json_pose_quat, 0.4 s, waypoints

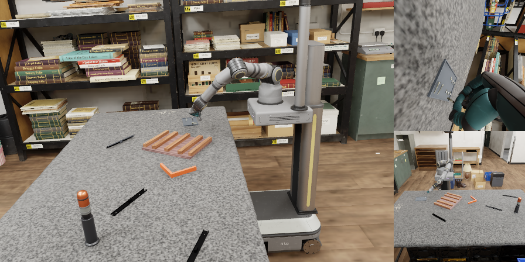R 481 -149 71, -39 -65 -66, 86 -52 0, 0, tips 15 33 90, 16 44 91, 6 37 58. Base. Camera 474 1844 743, 1 -93 -36, -100 1 -6
{"arm": {"position": [0.481, -0.149, 0.071], "rotation": [0.203, 0.792, 0.448, -0.362], "gripper": 0.000, "thumb": [0.015, 0.033, 0.090], "index": [0.016, 0.044, 0.091], "middle": [0.006, 0.037, 0.058]}, "base": [0.000, 0.000, 0.000]}

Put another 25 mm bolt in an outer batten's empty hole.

{"arm": {"position": [0.481, -0.148, 0.071], "rotation": [0.206, 0.788, 0.449, -0.367], "thumb": [0.015, 0.034, 0.090], "index": [0.016, 0.043, 0.092]}}
